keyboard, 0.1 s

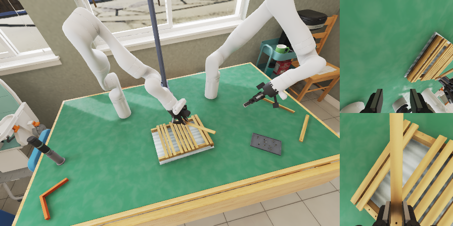R 16 678 581, 42 91 1, -58 28 -76, 15. L 381 631 638, -68 73 3, -57 -50 -65, 38. Camera 795, -7 72 69, 100 10 0

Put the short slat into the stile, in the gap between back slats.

R> d4 f3 w8 i2 e5 j4 x15 L> d18 f4 w7 l3
